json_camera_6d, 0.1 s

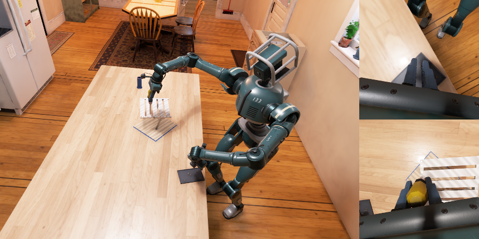R -189 -138 1519, -36 77 53, -28 -63 72, 28. L 112 275 1434, 13 46 88, 71 58 -40, 12. Base. Camera 1180, 9 -76 -64
{"right": {"position": [-0.189, -0.138, 1.519], "rotation": [-0.888, -0.111, -0.446, -0.284, -0.631, 0.722], "gripper": 0.028}, "left": {"position": [0.112, 0.275, 1.434], "rotation": [0.696, -0.673, 0.251, 0.707, 0.581, -0.403], "gripper": 0.012}, "base": [0.000, 0.000, 0.000]}

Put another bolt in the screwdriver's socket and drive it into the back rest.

{"right": {"position": [-0.190, -0.136, 1.522], "rotation": [-0.888, -0.113, -0.446, -0.281, -0.634, 0.720], "gripper": 0.015}, "left": {"position": [0.115, 0.290, 1.445], "rotation": [0.591, -0.750, 0.297, 0.788, 0.457, -0.413], "gripper": 0.012}, "base": [0.000, 0.000, 0.000]}
